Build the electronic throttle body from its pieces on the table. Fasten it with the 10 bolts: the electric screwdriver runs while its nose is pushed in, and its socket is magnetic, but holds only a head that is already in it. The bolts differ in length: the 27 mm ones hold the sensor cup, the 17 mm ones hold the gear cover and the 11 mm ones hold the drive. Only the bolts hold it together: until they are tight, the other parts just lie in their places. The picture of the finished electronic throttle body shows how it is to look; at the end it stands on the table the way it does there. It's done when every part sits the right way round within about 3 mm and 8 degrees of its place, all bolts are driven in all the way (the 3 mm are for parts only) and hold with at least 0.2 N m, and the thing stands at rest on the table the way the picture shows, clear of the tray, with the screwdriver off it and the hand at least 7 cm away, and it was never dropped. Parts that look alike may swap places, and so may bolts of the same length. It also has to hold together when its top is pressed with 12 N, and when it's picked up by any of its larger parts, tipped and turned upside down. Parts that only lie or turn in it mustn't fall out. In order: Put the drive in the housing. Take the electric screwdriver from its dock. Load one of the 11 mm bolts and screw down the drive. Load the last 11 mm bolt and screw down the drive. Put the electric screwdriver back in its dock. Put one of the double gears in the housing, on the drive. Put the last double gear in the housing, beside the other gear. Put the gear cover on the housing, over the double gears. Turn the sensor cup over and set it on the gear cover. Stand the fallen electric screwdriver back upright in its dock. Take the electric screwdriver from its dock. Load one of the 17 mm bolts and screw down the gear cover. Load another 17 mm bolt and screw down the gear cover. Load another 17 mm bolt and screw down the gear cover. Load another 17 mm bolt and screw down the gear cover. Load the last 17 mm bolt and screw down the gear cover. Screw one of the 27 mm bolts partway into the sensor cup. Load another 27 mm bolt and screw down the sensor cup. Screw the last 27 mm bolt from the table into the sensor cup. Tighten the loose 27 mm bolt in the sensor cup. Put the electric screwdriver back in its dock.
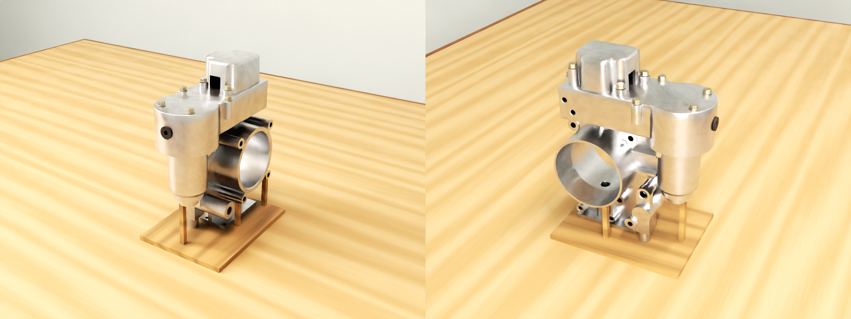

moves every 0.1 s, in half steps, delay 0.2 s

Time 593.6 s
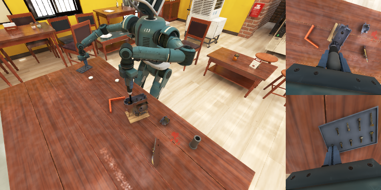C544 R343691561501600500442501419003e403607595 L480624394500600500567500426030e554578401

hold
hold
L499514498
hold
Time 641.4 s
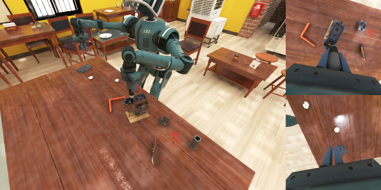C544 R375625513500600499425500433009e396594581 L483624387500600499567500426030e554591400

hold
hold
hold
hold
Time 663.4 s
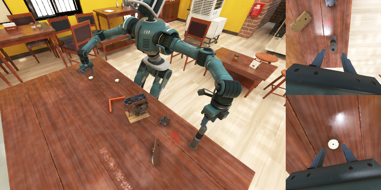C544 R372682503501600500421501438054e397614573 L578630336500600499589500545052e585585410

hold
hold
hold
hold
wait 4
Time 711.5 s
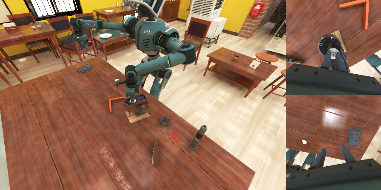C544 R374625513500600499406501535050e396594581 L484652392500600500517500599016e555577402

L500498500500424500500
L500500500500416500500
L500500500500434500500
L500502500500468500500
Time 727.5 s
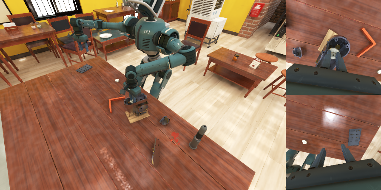C544 R374625513500600499406501535050e396594581 L484653392500600500430500571016e556578402

L500490500
L500492500
L500496500500502500500
L500498500500530500500
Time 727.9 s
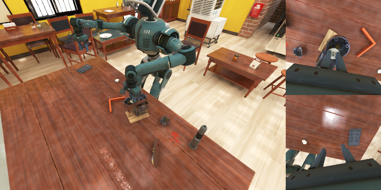C544 R374625513500600499406501535050e396594581 L484652392500600501430500571016e556578402

L501500502500566500500
L502500501500586500500
L500500500500590500500
L501500502500590500500e500500500
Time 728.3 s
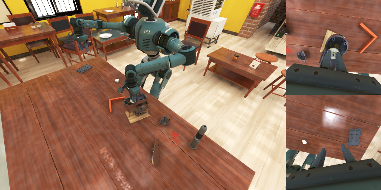C544 R374625513500600499406501535050e396594581 L484651392500600500448500586016e556578401

L501500502500592500500
L501500502500592500500
L501500502500590500500
L502500501500590500500
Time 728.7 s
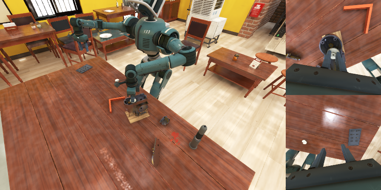C544 R374625513500600499406501535050e396593581 L484651392500600500513500599016e557579401

L502500501502590499500e501500502
L502500501502590499500
L502498499500590500500
L502498499500592500500
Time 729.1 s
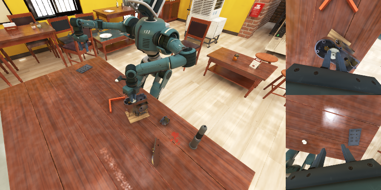C544 R374625513500600499406501535050e396594581 L484651392500600500572500570016e557580401

L502500499500588500500
L502502499499560498500e498498499
L502504501499526498500
hold
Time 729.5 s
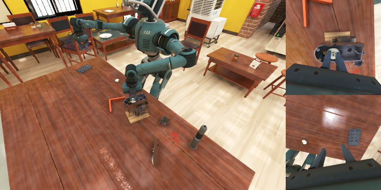C544 R374625513500600499406501535050e396594581 L484651392499600500599501510016e558582401

L502506499
L502506499502500499500
L502506499500502500500
hold
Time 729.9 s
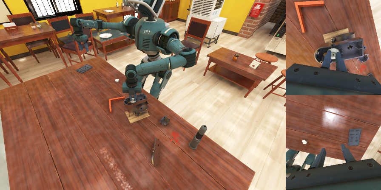C544 R374625513500600499406501535050e396594581 L484651392500600500600500498016e557581401

L502502501500498500500
L502502501500494500500
L502502501500494500500
hold
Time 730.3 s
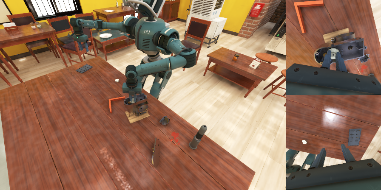C544 R374625513500600499406501535050e396594581 L484652392499600500600501498016e557581401

L502502501501502498500
hold
hold
hold
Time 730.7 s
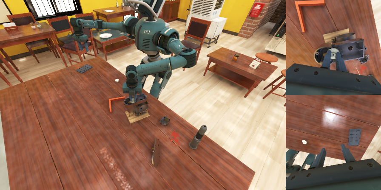C544 R374625513500600499406501535050e396594581 L484652392499600500600501499016e558581401

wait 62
L500498500
L500494500
L500490500
hold
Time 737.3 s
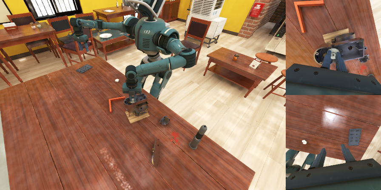C544 R374625513500600499406501535050e396594581 L484652392500600500600500499016e557581401

L500496500499506498500
L502498499500520500500
L502500501500530500500
L502506501500520500500
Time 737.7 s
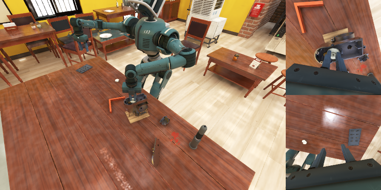C544 R374625513500600499406501535050e396594581 L484651392501600500600499495016e557581401

L502508501
L502506501502504499500
L502504501
L502504501499500498500
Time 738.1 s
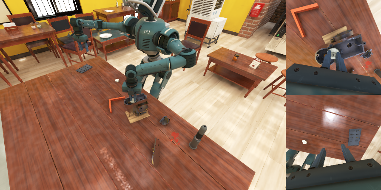C544 R374625513500600499406501535050e396594581 L484652392500600500599500483016e557582401

L502502501499496498500
L502502501499494498500
hold
L502502501502500499500
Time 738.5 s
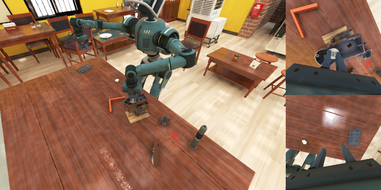C544 R374625513500600499406501535050e396594581 L484652392500600500599500483016e557582401

L502502501502502499500
L500504500
L500506500
hold
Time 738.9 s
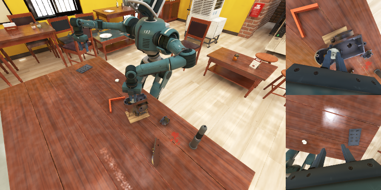C544 R374625513500600499406501535050e396594581 L484652392500600500599500483016e557582401

L502504499
hold
hold
hold
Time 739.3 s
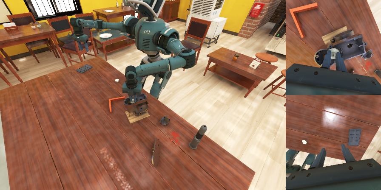C544 R374625513500600499406501535050e396594581 L484653392500600500599500484016e557582401

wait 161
R502502499
R508506498
R517514495
R531526491
R543538489501500502504 L502500499500500500514
R556548485500498500500 L501500502500500500505
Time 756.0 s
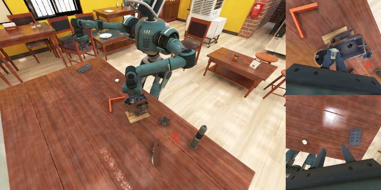C544 R376627512500600499406501535050e396594581 L484653392500600500599500484016e557582401

R568556484 L501498502
R573562480 L498490501
R575564478500498500500 L498482499
R575566478 L498472499
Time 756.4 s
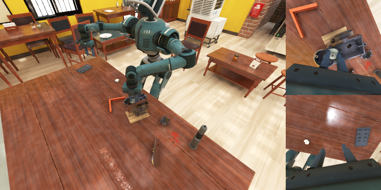C544 R388637509500600500406500534054e396598582 L485653392500600500599500484021e557582401

R575568478 L500464500
R575566478 L500460500e503480503
R579564477500498500500 L500462500
R578562475 L500470500
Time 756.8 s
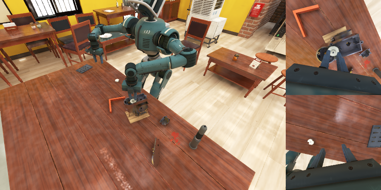C544 R404651504500600500406500533054e396604579 L485647392500600500599500484021e558581401

R580564474e501534456 L500482500
R579562477499498498500 L499492498
R573562478
R565562481
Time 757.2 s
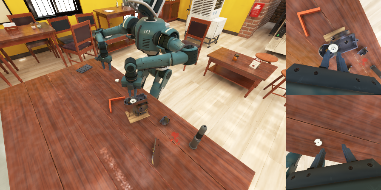C544 R421665499500600500405500533054e396611570 L485641392500600500599500484021e558578402

R556558483
R542550487
R526540490
R513526494
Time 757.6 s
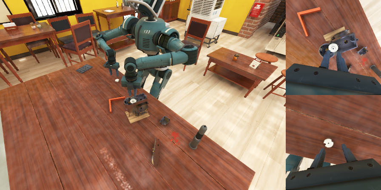C544 R435678495500600500405501532054e399620561 L484641391500600500599500484021e558578402

R503514497498498501500
hold
hold
R500500500
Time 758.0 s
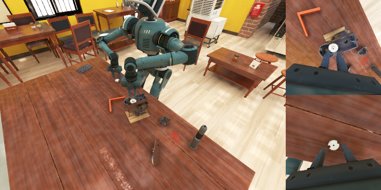C544 R439684493500600499405500531054e401624558 L484641391500600500599500484021e558578402

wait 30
R500502500
R499506498502500499500
R498512499
R498518499
R498520501
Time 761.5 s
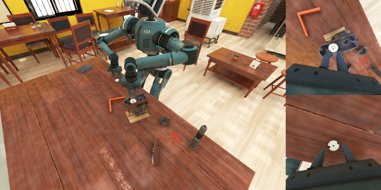C544 R438685493500600499405500531054e401624558 L484641392500600500599500484021e558578402

R499518498
R499514498
R502510499
R500508500
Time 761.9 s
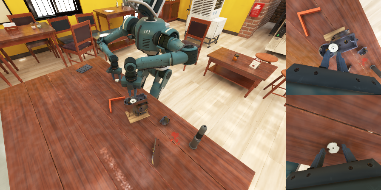C544 R438689493500600500405500531054e401626558 L484641392500600500599500484021e558578402

hold
R500502500500500500460
R500502500500500500460
R500502500500500500460
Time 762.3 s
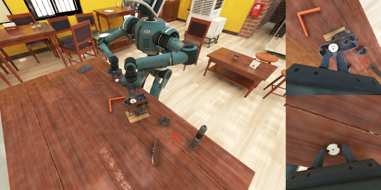C544 R438690493500600500405500531054e402627558 L484641392500600500599500484021e558578402

R500500500500500500460
hold
hold
hold
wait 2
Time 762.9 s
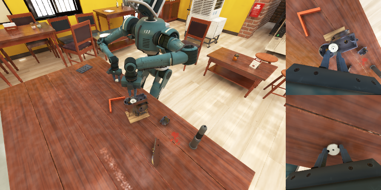C544 R438691493500600500405500531039e402627558 L484641392500600500599500484021e558578402

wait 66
R500498500 L499500502
R500494500 L495500506503500503500
R499486498 L491498513509498508500
R499476498 L485496521517494514500
R501468496497500497500 L479494533525492520503
R505458488491500492500 L471492544533490526500
